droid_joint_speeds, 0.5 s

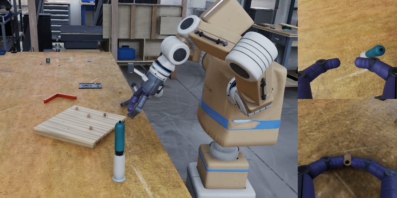R joints 97 63 -141 117 -17 -73 -123, 448 -497 765, 70 -49 -53, -57 -82 0, 9, tips 0 -13 130, 0 12 130. L joints 155 49 -116 122 -77 14 -110, 428 321 1057, 53 0 -85, 0 -100 0, 23, tips 0 20 130, 0 -19 131. Torso joints 390. Base. Camera 439 1202 1440, -7 -93 -35, -100 6 5

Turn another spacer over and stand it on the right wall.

[-0.03, 0.01, 0.05, 0.00, -0.04, 0.00, 0.01, 0.82, 0.000, -0.017, 0.001, 0.000, 0.018, 0.002, 0.00, 0.00, 0.00, 0.00, 0.00, 0.00, 0.00, 0.82, 0.000, 0.000, 0.000, 0.000, 0.000, 0.000, 0.000, 0.000, 0.000, 0.000]
